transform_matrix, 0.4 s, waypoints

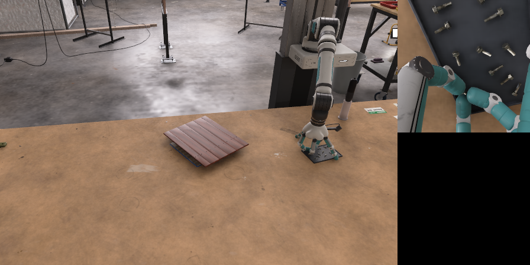R 699 -277 2, 0 2 -100, 48 -88 -2, 8, tips 0 -11 130, 104 -34 137, 7 9 131, -8 10 131, -104 -34 137. Base. Camera 1735 -950 864, -82 13 -56, 15 99 0
matrix: 0.880 0.476 -0.003 0.699 0.476 -0.879 0.016 -0.277 0.005 -0.016 -1.000 0.002; gripper: 0.008; thumb: 0.000 -0.011 0.130; index: 0.104 -0.034 0.137; middle: 0.007 0.009 0.131; ring: -0.008 0.010 0.131; little: -0.104 -0.034 0.137
base: 0.000 0.000 0.000

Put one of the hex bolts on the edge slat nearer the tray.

matrix: 0.879 0.476 0.006 0.700 0.476 -0.879 0.007 -0.277 0.009 -0.004 -1.000 0.001; gripper: 0.005; thumb: 0.000 -0.011 0.131; index: 0.100 -0.033 0.140; middle: 0.006 0.008 0.131; ring: -0.007 0.009 0.131; little: -0.104 -0.034 0.136
